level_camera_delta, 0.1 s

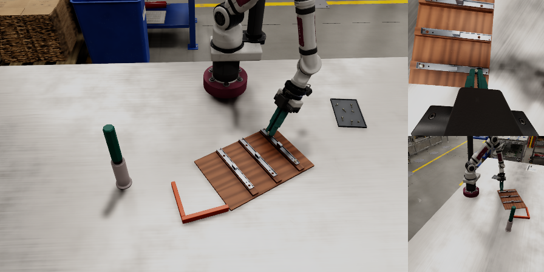R 217 797 796, -36 91 -21, -52 -1 86, 6. Camera 1591, 0 72 70, 100 0 0

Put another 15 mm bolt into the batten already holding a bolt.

R500500500500500500514
